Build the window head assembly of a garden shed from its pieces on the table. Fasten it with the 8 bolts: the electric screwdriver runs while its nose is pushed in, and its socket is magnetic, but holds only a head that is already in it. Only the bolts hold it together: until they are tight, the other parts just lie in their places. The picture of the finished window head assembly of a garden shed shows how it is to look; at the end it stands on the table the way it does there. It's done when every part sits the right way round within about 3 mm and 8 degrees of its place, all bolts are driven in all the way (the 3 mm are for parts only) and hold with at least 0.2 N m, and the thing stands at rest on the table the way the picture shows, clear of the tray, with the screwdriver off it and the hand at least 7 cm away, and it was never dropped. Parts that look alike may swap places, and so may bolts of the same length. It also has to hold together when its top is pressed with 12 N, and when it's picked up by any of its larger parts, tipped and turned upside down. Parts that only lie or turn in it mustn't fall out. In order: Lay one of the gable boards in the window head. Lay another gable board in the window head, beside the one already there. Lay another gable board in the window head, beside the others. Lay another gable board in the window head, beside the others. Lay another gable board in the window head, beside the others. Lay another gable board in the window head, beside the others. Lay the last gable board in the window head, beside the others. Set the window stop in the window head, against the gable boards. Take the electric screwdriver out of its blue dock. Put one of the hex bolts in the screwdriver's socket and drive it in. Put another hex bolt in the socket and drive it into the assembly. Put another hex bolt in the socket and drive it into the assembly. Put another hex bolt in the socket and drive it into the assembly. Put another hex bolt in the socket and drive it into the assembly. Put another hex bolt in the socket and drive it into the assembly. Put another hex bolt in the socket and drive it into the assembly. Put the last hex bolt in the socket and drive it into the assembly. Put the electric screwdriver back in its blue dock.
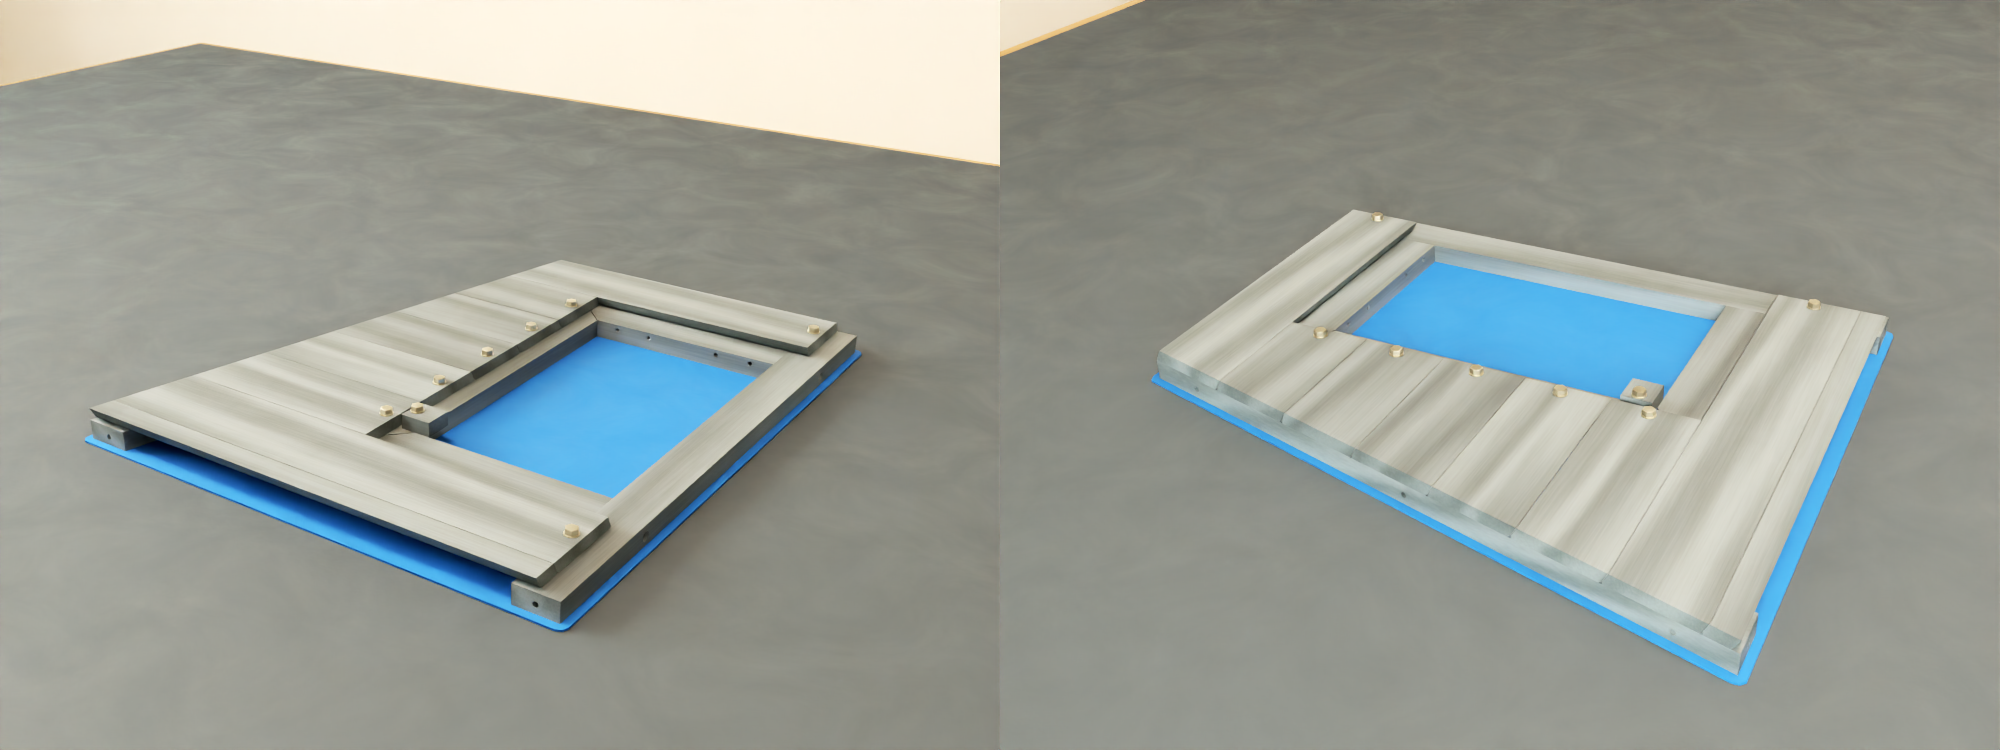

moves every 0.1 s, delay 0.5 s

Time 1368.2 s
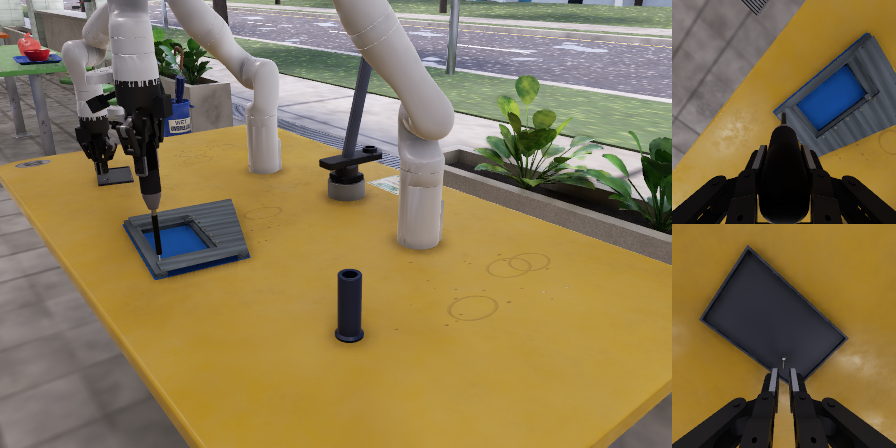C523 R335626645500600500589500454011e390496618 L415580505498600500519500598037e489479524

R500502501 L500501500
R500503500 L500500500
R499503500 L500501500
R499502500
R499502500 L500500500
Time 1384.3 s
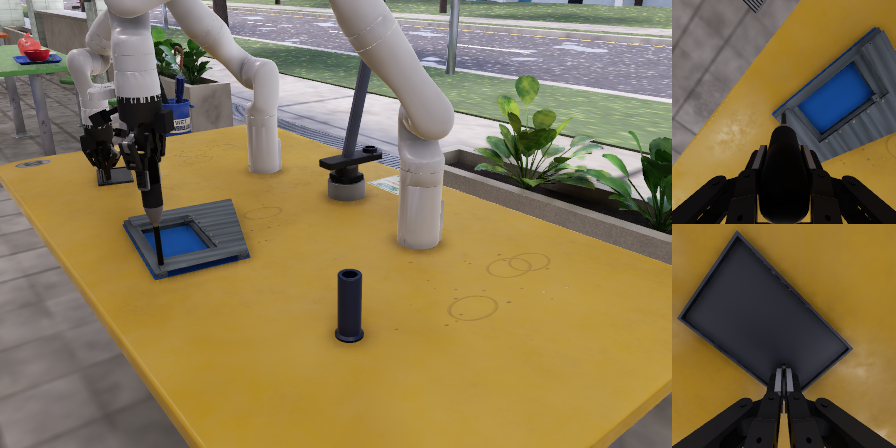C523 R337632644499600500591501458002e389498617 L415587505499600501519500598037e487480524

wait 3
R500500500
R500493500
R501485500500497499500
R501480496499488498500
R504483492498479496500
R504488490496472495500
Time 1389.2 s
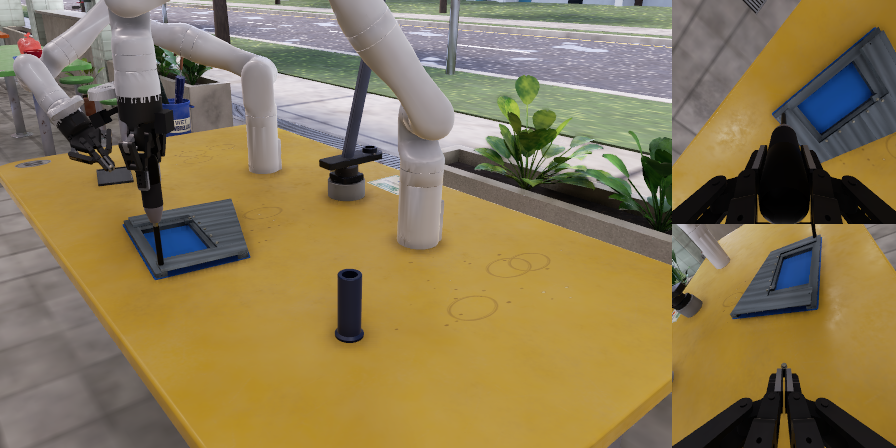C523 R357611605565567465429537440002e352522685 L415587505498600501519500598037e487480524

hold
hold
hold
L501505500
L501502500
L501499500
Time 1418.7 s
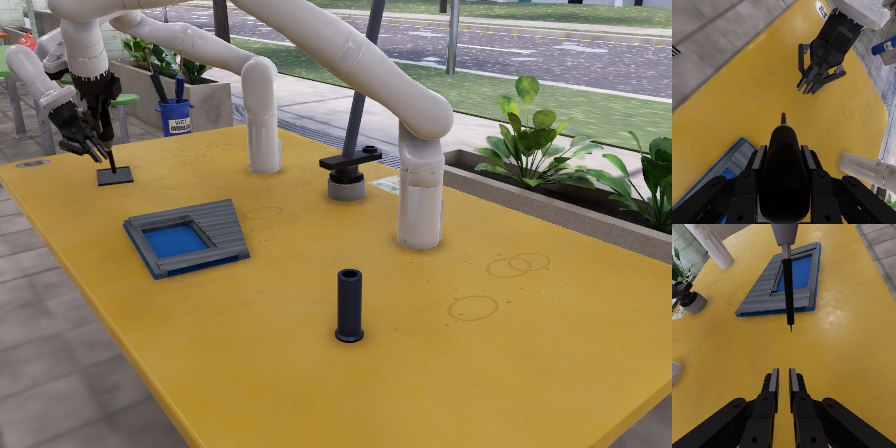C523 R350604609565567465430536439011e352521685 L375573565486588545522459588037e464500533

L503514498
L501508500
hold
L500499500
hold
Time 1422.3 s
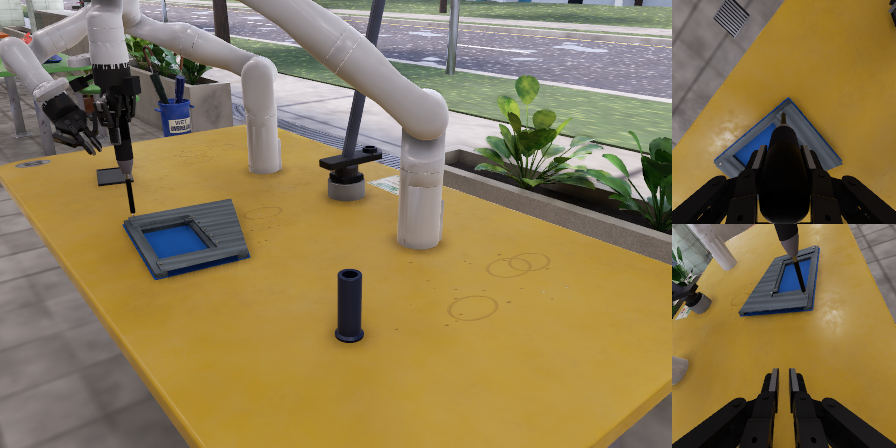C523 R348601610565567465430536439011e352521685 L384580561499600501519499598037e463502551

hold
hold
hold
hold
hold
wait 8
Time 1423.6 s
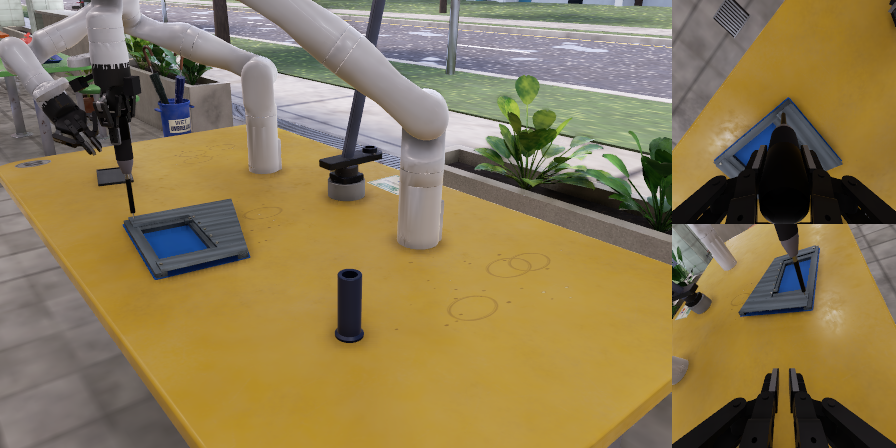C523 R348601610565567465430536439011e352521685 L384580561499600501519499598037e463502551

hold
hold
hold
hold
hold
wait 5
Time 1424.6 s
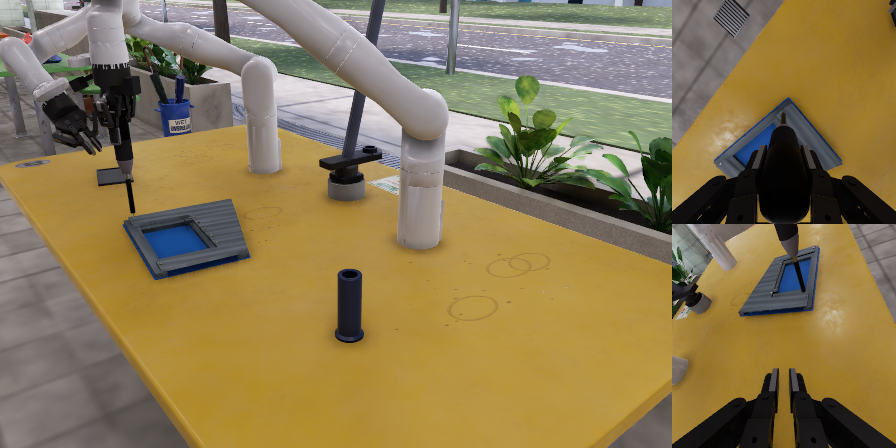C523 R348601610565567465430536439011e352521685 L384580561499600501519499598037e463502551

hold
hold
hold
hold
hold
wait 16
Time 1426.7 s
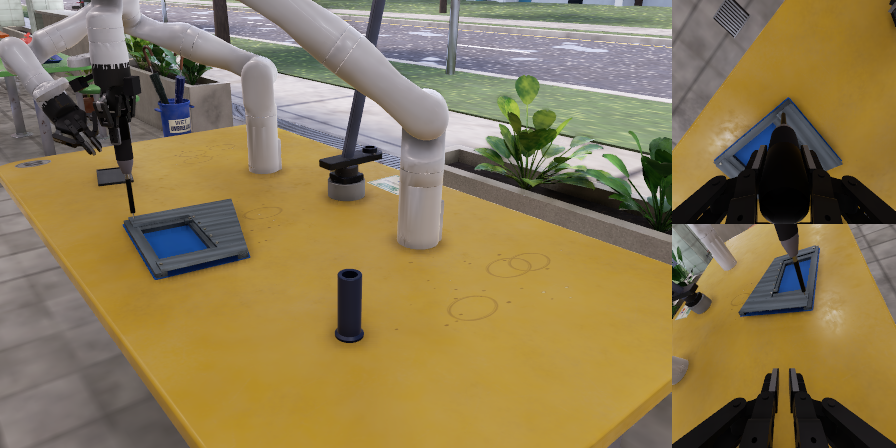C523 R348601610565567465430536439011e352521685 L384580561499600501519499598037e463502551

L500499500
L500500500
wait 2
L500500499
L500501499
L500501499
L499501500
hold
L500500500
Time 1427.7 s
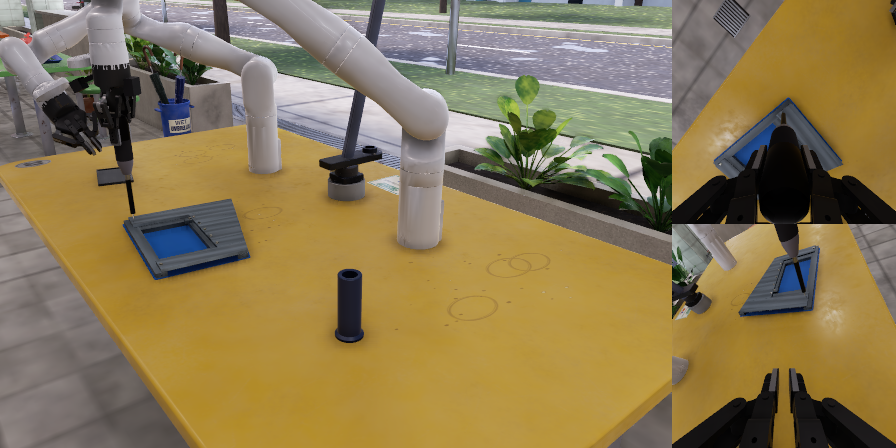C523 R348601610565567465430536439011e352521685 L384581561499600501519499598037e463502551

L500500500
hold
L500500500
L501500499
L501501499
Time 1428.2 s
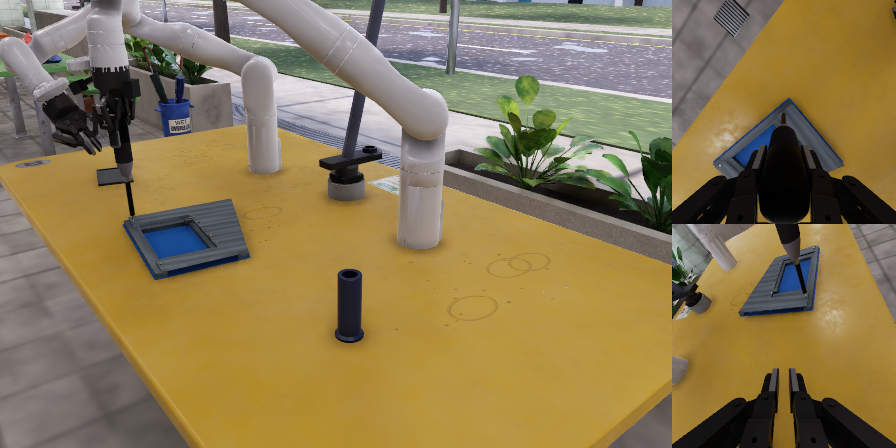C523 R348601610565567465430536439011e352521685 L384582560499600501519499598037e462503551

L500500500
hold
L500500500
L500500500499500500500
hold
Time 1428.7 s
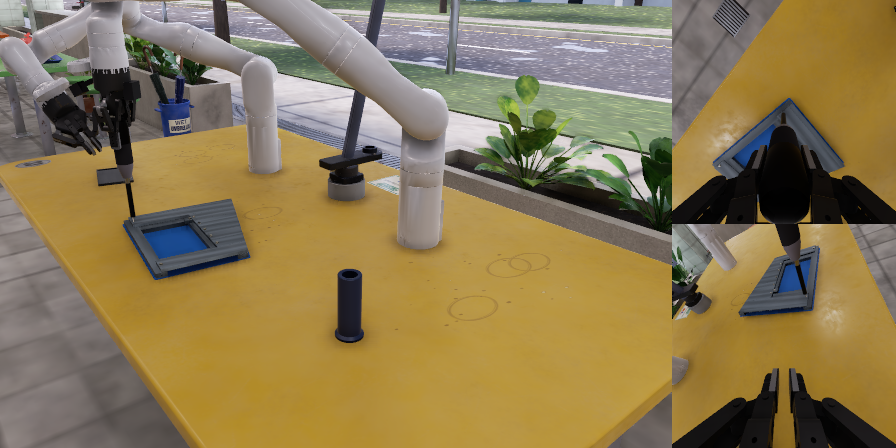C523 R348601610565567465430536439011e352521685 L384583560499600501519499598037e463502551

hold
L500500499
hold
L500500499
L500500500
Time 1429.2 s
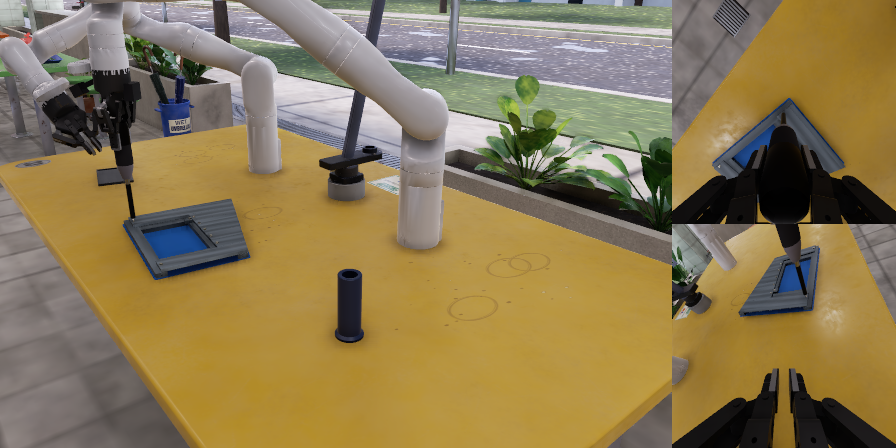C523 R348601610565567465430536439011e352521685 L384583560499600501519499598037e463502551

L500501500
hold
L500501499
hold
hold
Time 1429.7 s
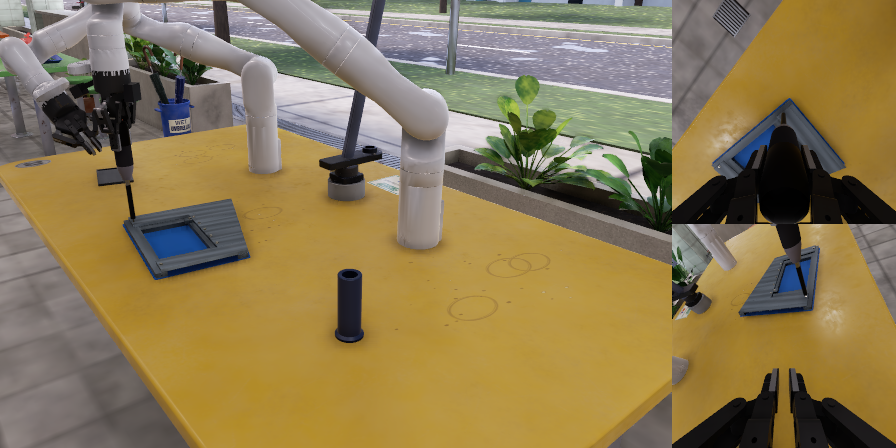C523 R348601610565567465430536439011e352521685 L384584560499600501519499598037e462502551

L500501500
hold
hold
hold
hold
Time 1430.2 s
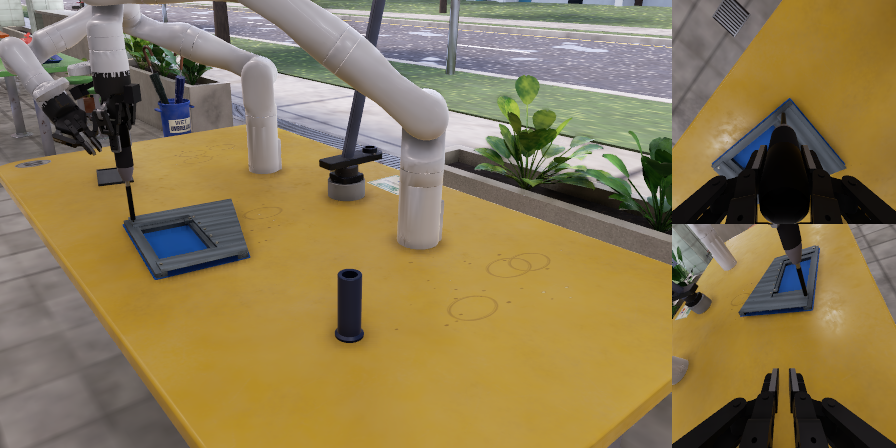C523 R348601610565567465430536439011e352521685 L384584560499600501519499598037e462502551

hold
hold
hold
hold
hold
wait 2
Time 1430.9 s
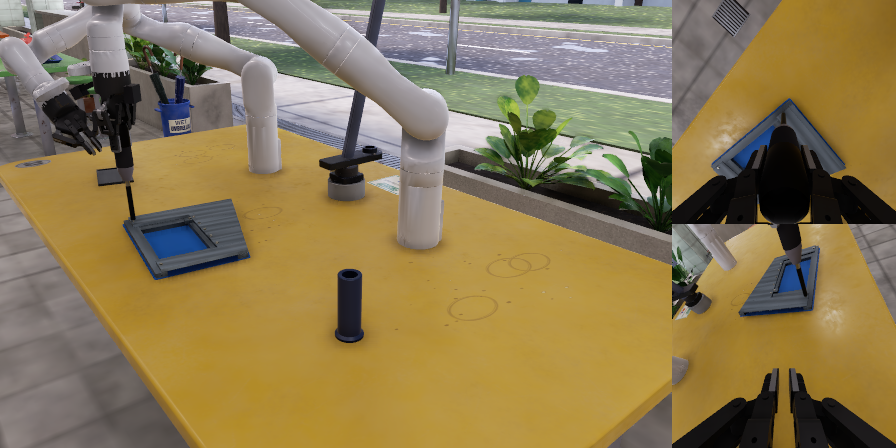C523 R348601610565567465430536439011e352521685 L384584560499600501519499598037e462502551

hold
L500502499
L500503499
L500504499
L500504500
L500504500
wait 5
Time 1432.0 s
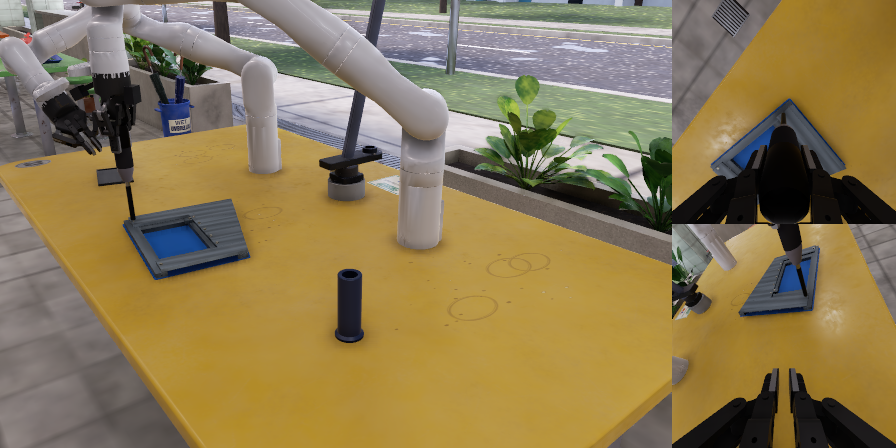C523 R348601610565567465430536439011e352521685 L384585560499600501519499598037e462502551

L500504499
hold
hold
L500504500
hold
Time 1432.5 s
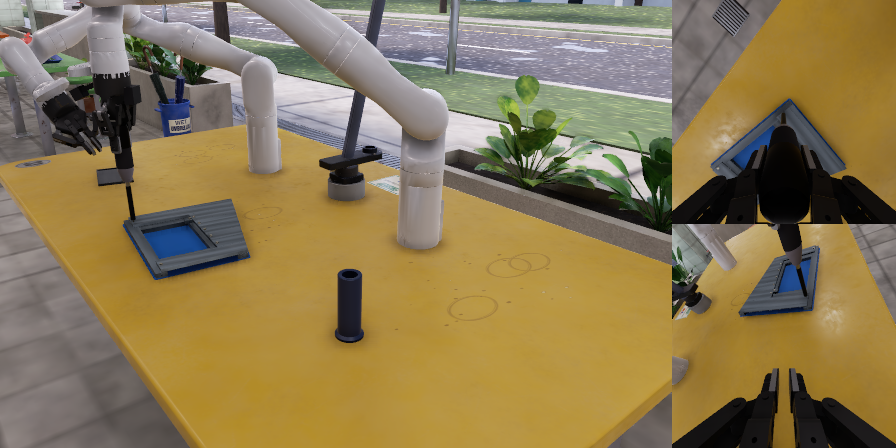C523 R348601610565567465430536439011e352521685 L384585560499600501519499598037e462502551

L500505500
hold
hold
hold
hold
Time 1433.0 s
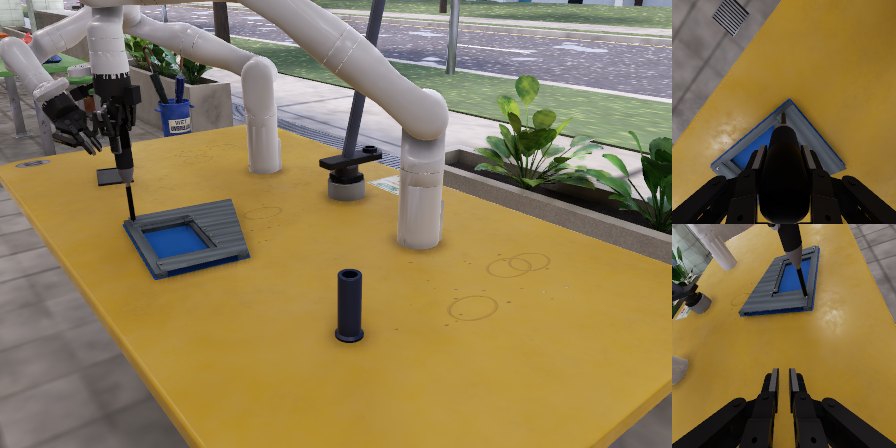C523 R348601610565567465430536439011e352521685 L384585560499600501519499598037e462503551

L500505499
hold
hold
hold
hold
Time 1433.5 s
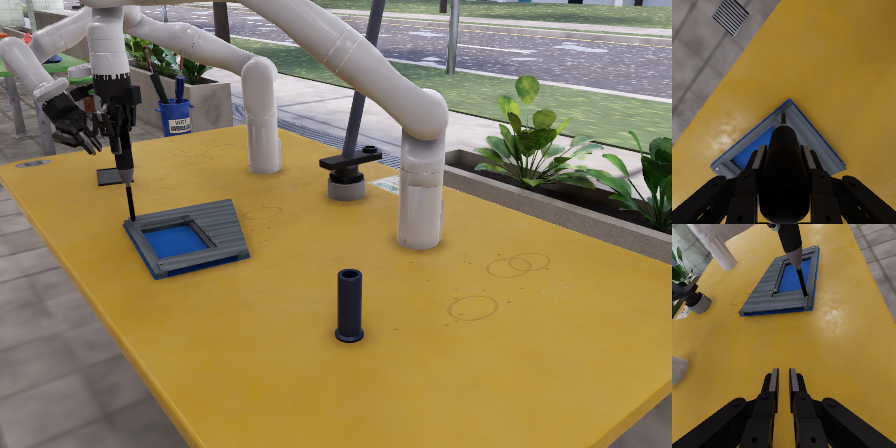C523 R348601610565567465430536439011e352521685 L384585560499600501519499598037e462503551

L500505500
hold
hold
hold
hold
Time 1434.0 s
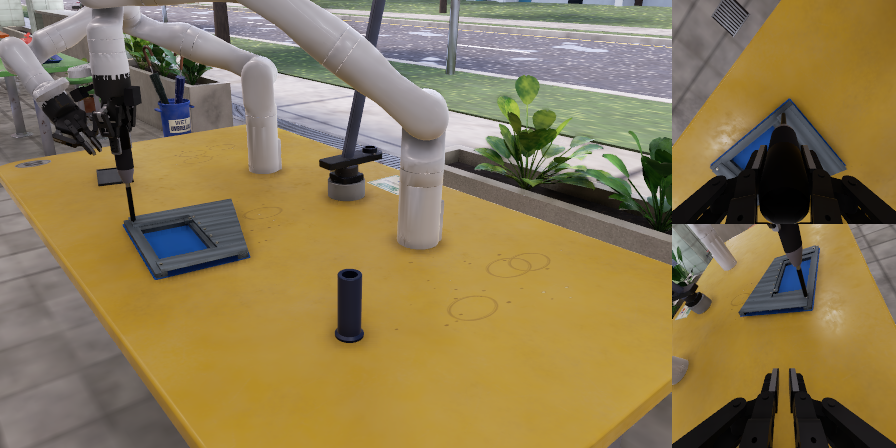C523 R348601610565567465430536439011e352521685 L384586560499600501519499598037e462503551

L500505499
hold
hold
hold
hold
